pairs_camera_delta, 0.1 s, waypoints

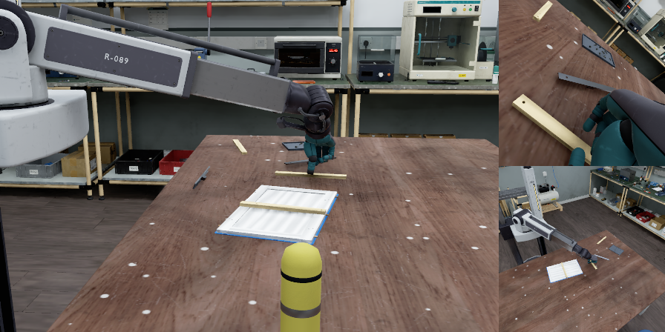R 167 18 1453, 0 97 25, 21 -25 95, 10, tips 18 27 104, 17 68 105, 6 36 87, -8 31 78, -18 32 70. Base. Camera 1165, 0 -97 -26

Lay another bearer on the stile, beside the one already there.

position x=-2 y=+15 z=+4 rotation rx=+0.5 ry=+0.0 rz=-0.2 grip=+1 index index_x=+0 index_y=+0 index_z=+1 middle middle_x=+0 middle_y=+0 middle_z=+0 ring ring_x=+0 ring_y=+0 ring_z=-1 little little_x=+0 little_y=+0 little_z=+1 | base forward=+1 left=+0 turn_left=+0.0
